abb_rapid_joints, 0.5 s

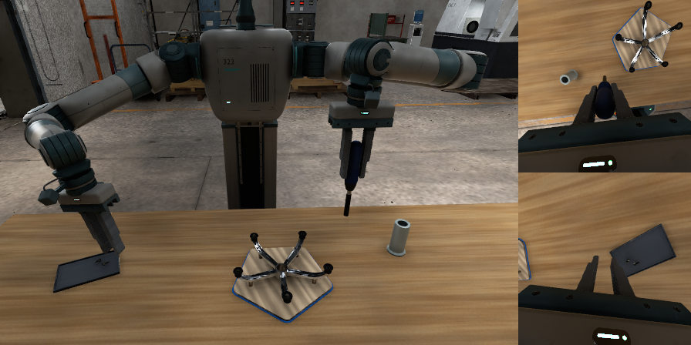R joints 56 56 -58 103 -101 88 59, 588 -332 85, 4 18 -98, -30 -94 -19, 28. L joints 90 50 -79 118 -86 99 -112, 529 253 247, 0 0 -100, 0 -100 0, 31. Torso joints 690. Camera 1173 22 586, -89 1 -46, 2 100 -1
T_ROB_R: MoveAbsJ [56.3,55.5,-58.4,102.9,-101.0,88.0,59.0], vmax, fine, tool0;
T_ROB_R: g_MoveTo 27.8;
T_ROB_L: MoveAbsJ [89.6,50.2,-79.1,117.7,-85.6,99.4,-112.1], vmax, fine, tool0;
T_ROB_L: g_MoveTo 30.9;
Set_torso [689.8];

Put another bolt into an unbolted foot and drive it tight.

T_ROB_R: MoveAbsJ [53.7,56.4,-61.7,101.8,-109.2,90.4,72.0], vmax, fine, tool0;
T_ROB_L: g_MoveTo 15.0;
